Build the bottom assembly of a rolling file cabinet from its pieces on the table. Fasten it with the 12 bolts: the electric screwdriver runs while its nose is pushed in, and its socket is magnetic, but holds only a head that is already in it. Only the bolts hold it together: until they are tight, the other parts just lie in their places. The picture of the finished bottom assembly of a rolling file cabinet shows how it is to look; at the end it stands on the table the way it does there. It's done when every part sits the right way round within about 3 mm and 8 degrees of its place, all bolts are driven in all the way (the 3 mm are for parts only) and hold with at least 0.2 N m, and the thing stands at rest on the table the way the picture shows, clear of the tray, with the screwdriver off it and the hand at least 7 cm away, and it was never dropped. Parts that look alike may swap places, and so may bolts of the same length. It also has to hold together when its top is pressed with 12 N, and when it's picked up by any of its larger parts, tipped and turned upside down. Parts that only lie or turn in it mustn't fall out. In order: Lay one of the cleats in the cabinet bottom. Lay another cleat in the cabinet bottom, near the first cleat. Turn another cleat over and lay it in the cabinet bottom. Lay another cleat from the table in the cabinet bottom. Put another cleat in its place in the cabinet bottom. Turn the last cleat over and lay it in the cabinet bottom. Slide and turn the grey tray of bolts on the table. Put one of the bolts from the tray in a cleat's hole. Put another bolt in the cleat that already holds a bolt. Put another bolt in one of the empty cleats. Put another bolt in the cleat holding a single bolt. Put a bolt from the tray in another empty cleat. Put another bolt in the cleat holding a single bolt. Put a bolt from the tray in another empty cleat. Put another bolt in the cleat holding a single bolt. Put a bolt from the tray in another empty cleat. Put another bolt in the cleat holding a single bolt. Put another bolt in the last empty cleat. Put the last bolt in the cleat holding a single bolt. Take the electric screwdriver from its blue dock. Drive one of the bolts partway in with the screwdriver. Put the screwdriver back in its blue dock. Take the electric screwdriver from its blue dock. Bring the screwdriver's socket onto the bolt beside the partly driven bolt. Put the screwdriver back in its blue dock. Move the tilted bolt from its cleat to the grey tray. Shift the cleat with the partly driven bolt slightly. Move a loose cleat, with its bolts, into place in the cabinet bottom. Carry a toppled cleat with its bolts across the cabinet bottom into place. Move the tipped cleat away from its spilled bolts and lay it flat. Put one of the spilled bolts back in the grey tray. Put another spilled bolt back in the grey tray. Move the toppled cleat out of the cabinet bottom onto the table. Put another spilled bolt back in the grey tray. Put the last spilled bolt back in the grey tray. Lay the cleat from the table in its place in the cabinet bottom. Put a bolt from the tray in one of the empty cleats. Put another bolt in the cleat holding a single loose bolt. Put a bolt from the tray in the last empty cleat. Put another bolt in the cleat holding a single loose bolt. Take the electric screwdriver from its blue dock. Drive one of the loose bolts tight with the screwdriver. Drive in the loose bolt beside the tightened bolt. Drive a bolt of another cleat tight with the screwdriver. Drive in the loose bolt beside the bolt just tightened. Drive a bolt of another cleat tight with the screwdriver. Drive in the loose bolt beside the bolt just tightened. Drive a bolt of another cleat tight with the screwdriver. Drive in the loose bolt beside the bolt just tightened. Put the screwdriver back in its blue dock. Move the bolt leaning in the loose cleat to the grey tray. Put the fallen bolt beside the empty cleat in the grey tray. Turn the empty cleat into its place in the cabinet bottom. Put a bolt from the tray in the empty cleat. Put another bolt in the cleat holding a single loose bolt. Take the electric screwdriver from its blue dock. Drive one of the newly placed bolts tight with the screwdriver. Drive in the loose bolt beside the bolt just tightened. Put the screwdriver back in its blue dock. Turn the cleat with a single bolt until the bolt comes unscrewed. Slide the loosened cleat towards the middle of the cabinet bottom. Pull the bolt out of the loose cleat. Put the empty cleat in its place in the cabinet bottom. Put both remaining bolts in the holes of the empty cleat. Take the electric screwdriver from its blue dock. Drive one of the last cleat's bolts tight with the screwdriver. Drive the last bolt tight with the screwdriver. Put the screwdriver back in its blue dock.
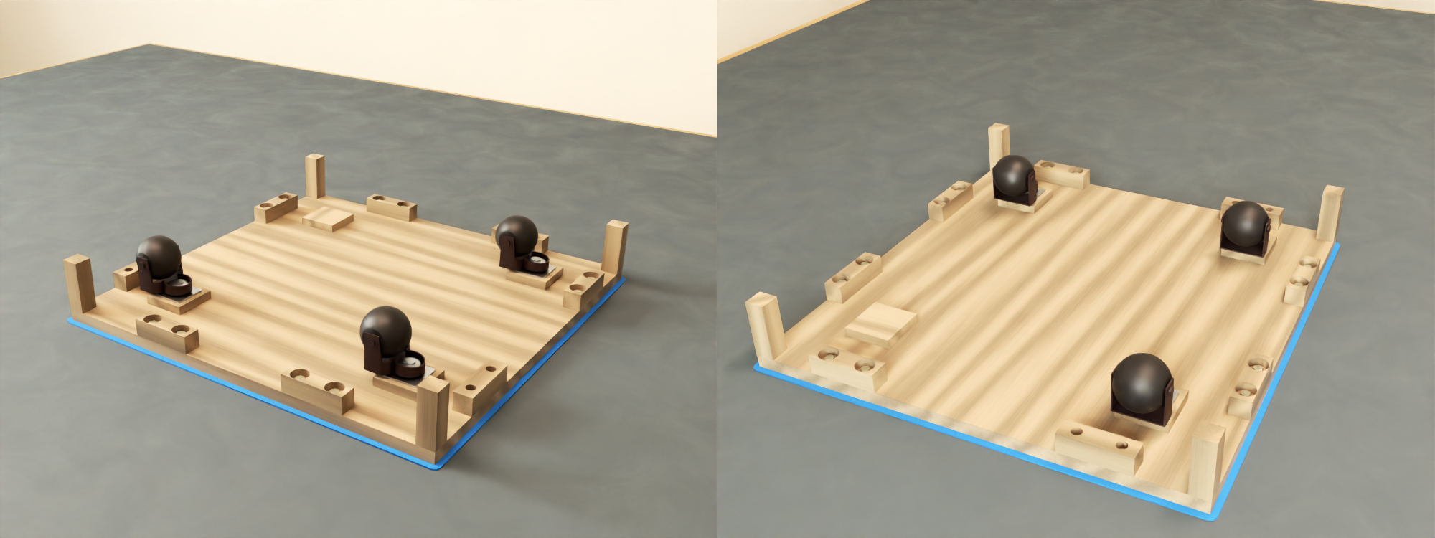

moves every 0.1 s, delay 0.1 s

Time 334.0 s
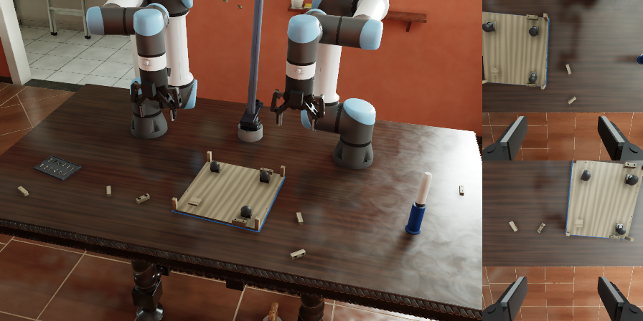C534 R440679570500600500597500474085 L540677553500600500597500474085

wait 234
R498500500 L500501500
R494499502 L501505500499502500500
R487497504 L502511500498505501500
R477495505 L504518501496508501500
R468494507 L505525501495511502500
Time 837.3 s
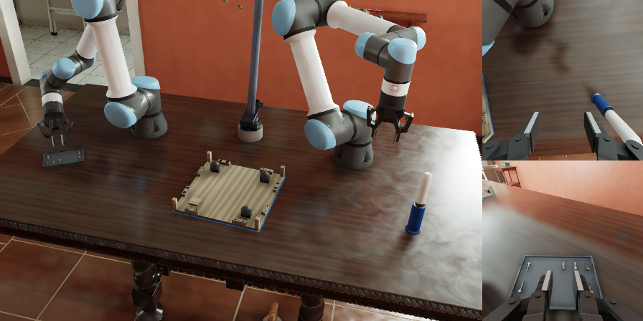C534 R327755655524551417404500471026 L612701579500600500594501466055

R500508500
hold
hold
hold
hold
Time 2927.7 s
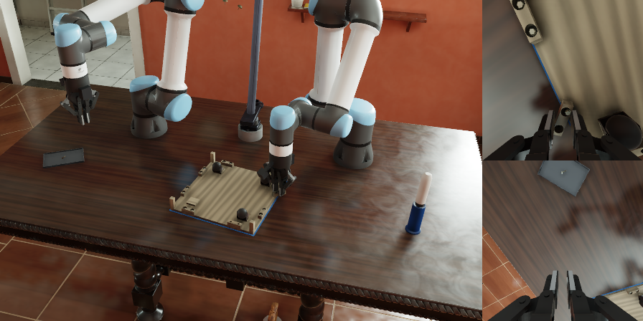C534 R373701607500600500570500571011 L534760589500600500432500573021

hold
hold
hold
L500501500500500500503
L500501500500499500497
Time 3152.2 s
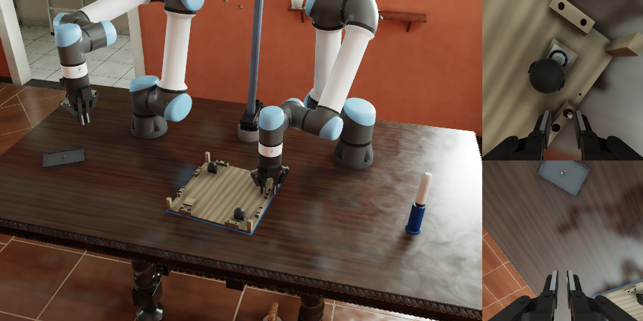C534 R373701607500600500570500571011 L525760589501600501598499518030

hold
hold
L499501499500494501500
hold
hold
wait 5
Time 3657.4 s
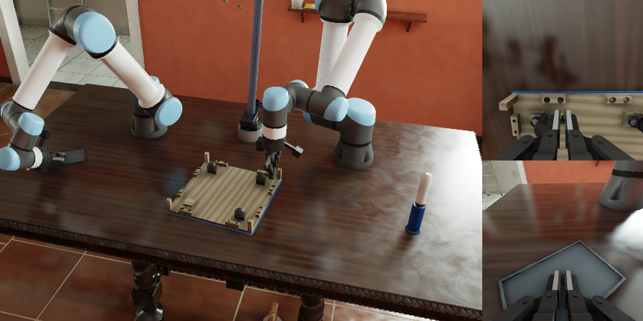C534 R332763646526550582595500470006 L529746593500600500463500407006

L505520515
L502517507
L501513502
L500507500
hold
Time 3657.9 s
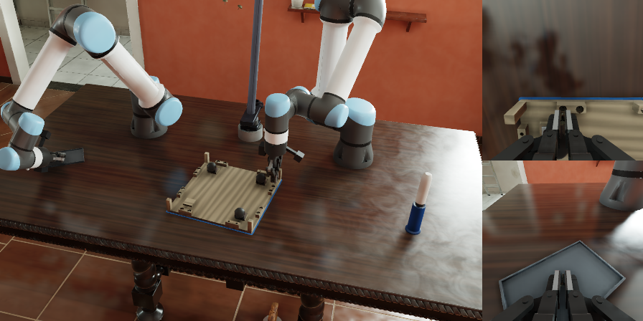C534 R332763646526550583595500470006 L530754597501600501463501407006

hold
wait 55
L500502500
L500505500
L500507501
L500507501
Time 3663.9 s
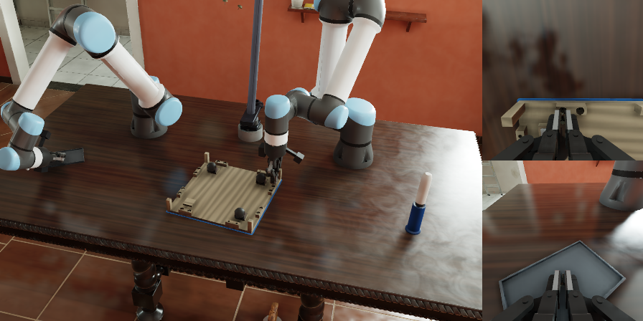C534 R332763646526550582595500470006 L530755597501600501463501407006

L500505500
L500504500
hold
hold
hold
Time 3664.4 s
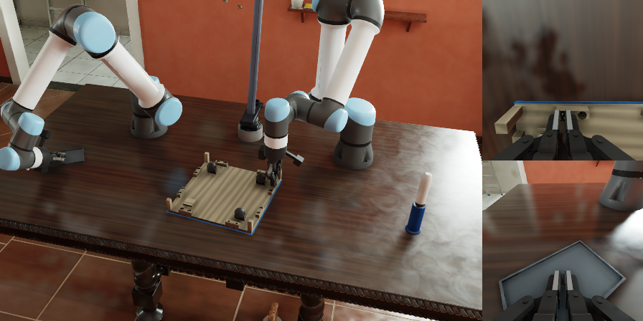C534 R332763646526550582595500470006 L530757597501600501463501407006

hold
hold
hold
hold
hold
hold
hold
hold
hold
hold
hold
hold
hold
hold
hold
hold
hold
hold
hold
hold
hold
hold
hold
hold
hold
hold
hold
hold
hold
hold
hold
hold
hold
hold
hold
hold
hold
hold
hold
hold
hold
hold
hold
hold
hold
hold
hold
hold
hold
hold
hold
hold
hold
hold
hold
hold
hold
hold
hold
hold
hold
L500501500
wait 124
L500500499
hold
hold
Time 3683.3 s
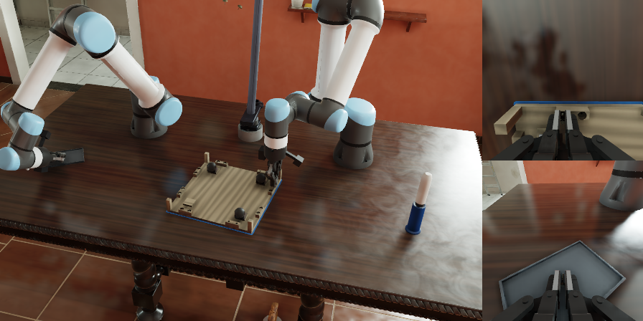C534 R332763646526550583595500470006 L530758597501600501463501407006

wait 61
L501501500
hold
L500500500
hold
hold
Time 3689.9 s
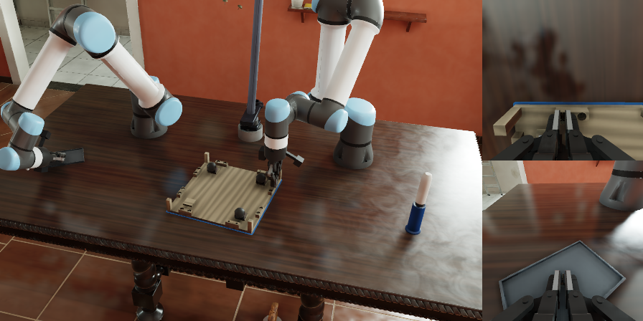C534 R332763646526550583595500470006 L530758597501600501463501407006

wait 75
L501499500
hold
hold
hold
hold
hold
hold
hold
hold
hold
hold
hold
hold
hold
hold
hold
hold
hold
hold
hold
hold
hold
hold
hold
hold
hold
hold
hold
hold
hold
hold
hold
hold
hold
hold
hold
hold
hold
hold
hold
hold
hold
hold
hold
hold
hold
hold
hold
hold
hold
hold
hold
hold
hold
hold
hold
hold
hold
hold
hold
hold
hold
hold
L499499500
hold
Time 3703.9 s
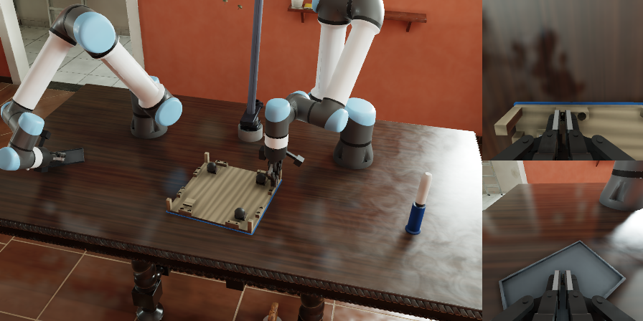C534 R332763646526550583595500470006 L530757597501600501463501407006

hold
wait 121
L500501500
hold
L500501500
L500501500
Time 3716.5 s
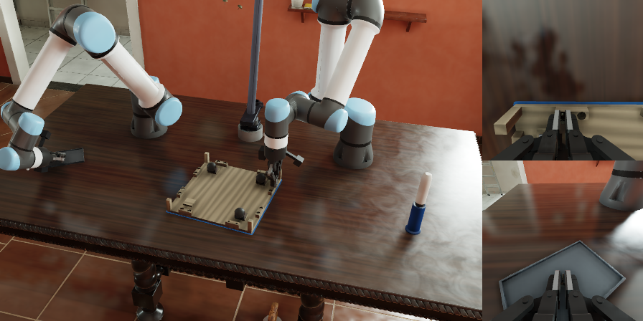C534 R332763646526550583595500470006 L530758597501600501463501407006

L500502500
hold
L500500500
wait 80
L501500501
hold
hold
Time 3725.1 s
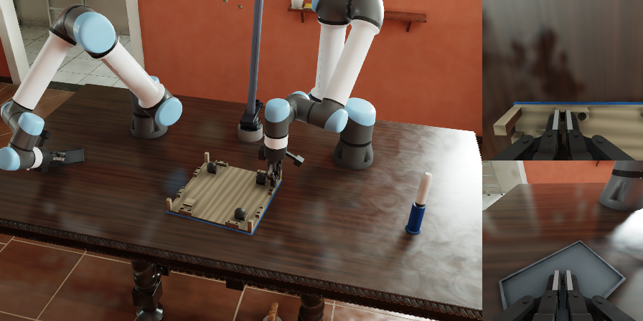C534 R332763646526550583595500470006 L530758597501600501463501407006

hold
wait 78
L500501500
hold
L500501501
L500501501
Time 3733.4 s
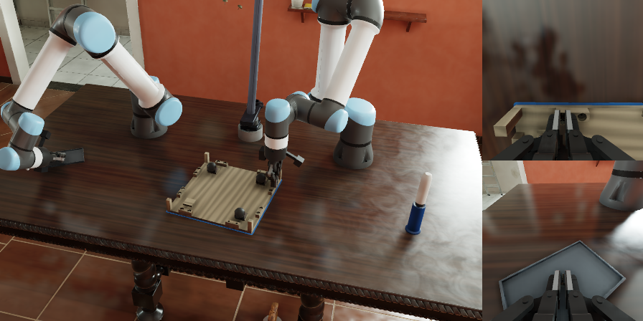C534 R332763646526550583595500470006 L530758597501600501463501407006

L500501500
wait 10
L500501500
hold
L500500500
hold
hold
hold
hold
hold
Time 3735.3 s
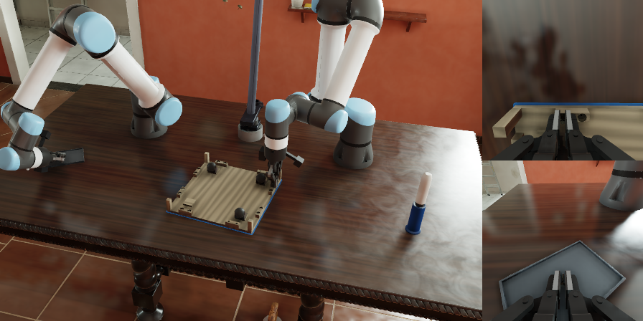C534 R332763646526550583595500470006 L530758597501600501463501407006

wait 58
L500500500500500500514
L500500500500500500505
hold
hold
hold
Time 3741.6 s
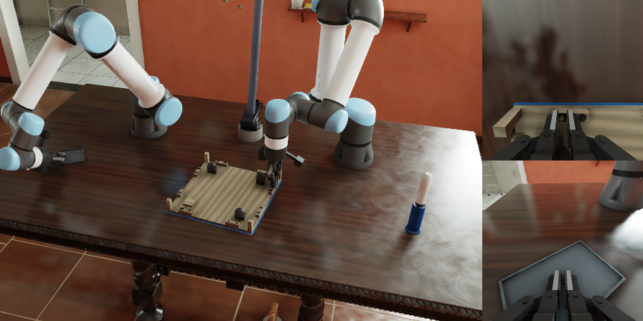C534 R332763646526550583595500470006 L530758597501600501463501407011

hold
hold
hold
hold
hold
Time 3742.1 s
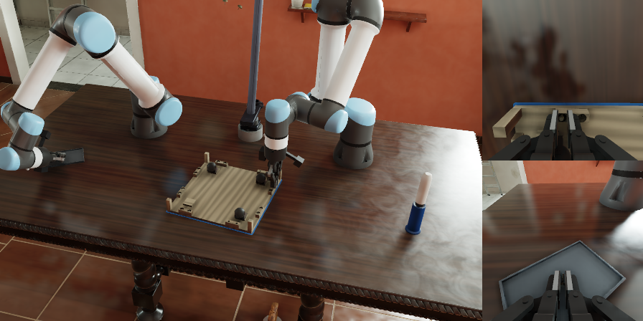C534 R332763646526550582595500470006 L530758597501600501463501407011

hold
hold
hold
hold
hold
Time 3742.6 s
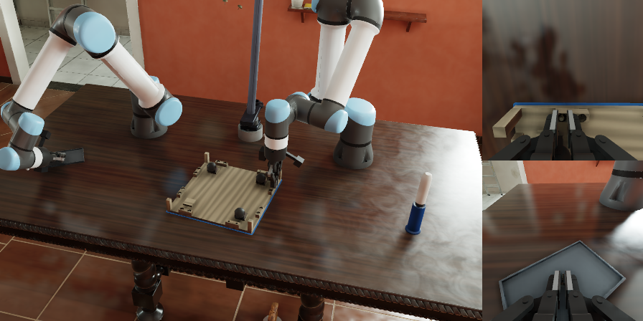C534 R332763646526550583595500470006 L530758597501600501463501407011

hold
hold
hold
hold
hold
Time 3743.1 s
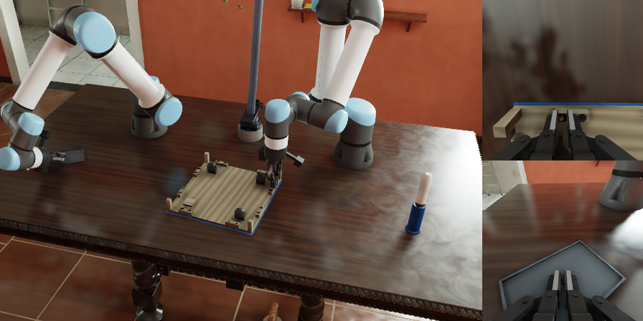C534 R332763646526550583595500470006 L530758597501600501463501407011

hold
hold
hold
hold
hold
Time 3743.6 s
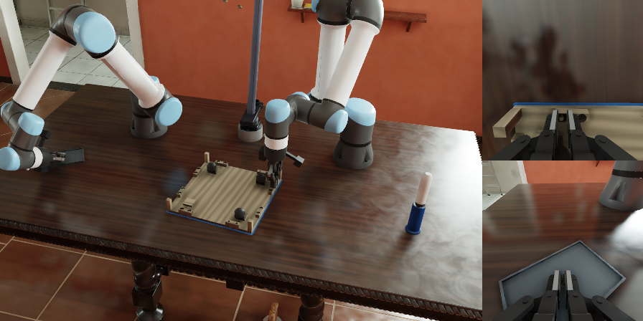C534 R332763646526550583595500470006 L530758597501600501463501407011

hold
hold
hold
hold
hold
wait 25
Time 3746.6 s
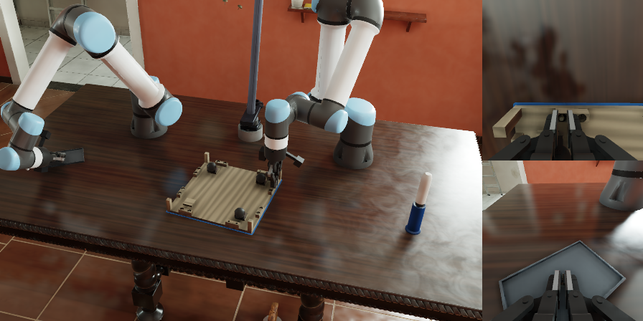C534 R332763646526550582595500470006 L530758597501600501463501407011

hold
hold
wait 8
R500497500 L500497500
R501495499 L500493500
R505492497499501500500 L502485500500499500500
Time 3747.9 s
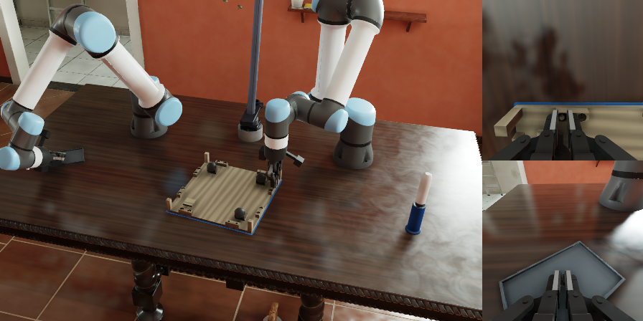C534 R332761646526550582595500470006 L530757597501600501463501407011

R511490494498503501500 L504477499500497500500
R519488488496505502500 L510470497500495500500
R528488483494508502500 L517466495500493500500
R536488478492510503500 L525465493500492500500
R542489474491511503500 L533466491501491499500
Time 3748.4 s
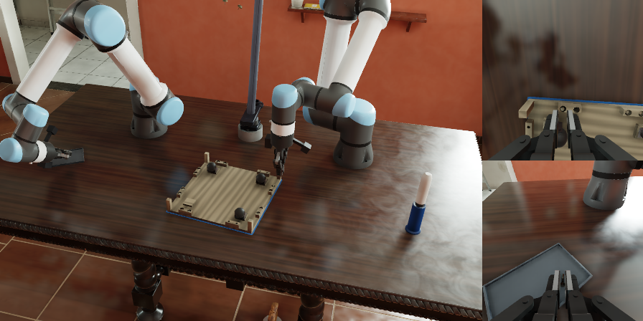C534 R344756638532558575591501460006 L538741595500600500473500404011

R543492473491512504500 L541470489501491499500
R543493473491513504500 L545474488500491499500
R543493472490512505500 L547476488500491499500
R544493471490512505500 L548476488501490499500
R545493472491513506500 L547474488501490499500
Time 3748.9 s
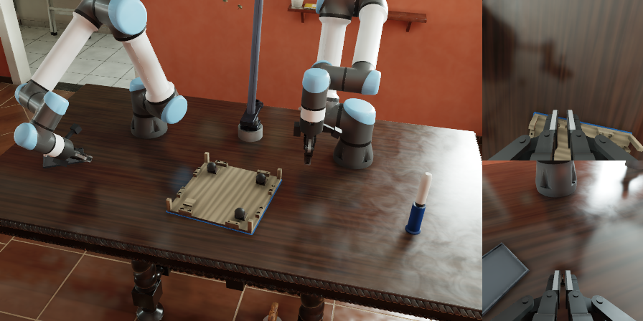C534 R368751623540572556581501441006 L561727589499600500490500401011

R545493473491513506500 L545473489500491498500
R546494474491512506500 L545472489500491498500
R547495475492512506500 L545472489501490499500
R548496476492513507500 L544472487501490499500
R548496477492513507500 L544472486501490499500
